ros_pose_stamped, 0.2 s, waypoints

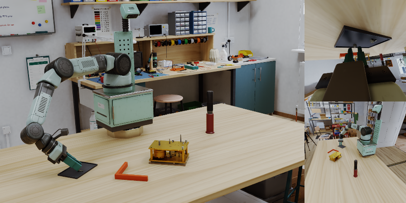R 347 -411 33, 25 68 -69, -94 35 0, 17. Camera 1736 -913 624, -82 52 -23, 54 84 -4
pose: {position: {x: 0.3467, y: -0.4113, z: 0.0328}, orientation: {x: -0.526, y: 0.754, z: 0.224, w: 0.323}}
gripper: {position: 0.0166}

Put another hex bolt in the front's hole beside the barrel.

pose: {position: {x: 0.3472, y: -0.4088, z: 0.0276}, orientation: {x: -0.526, y: 0.754, z: 0.224, w: 0.323}}
